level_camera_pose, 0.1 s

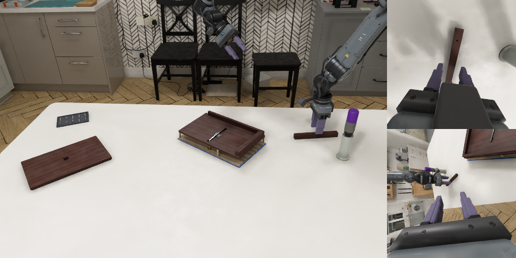R 176 520 1406, 53 57 -63, -65 75 13, 42. L 471 765 1163, 0 100 0, 4 0 -100, 42. Base. Camera 812, -3 54 84, 100 5 0
R544630601553557437435575513042 L618691541500600500504500400042 B500500500

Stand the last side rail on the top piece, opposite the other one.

L618692541
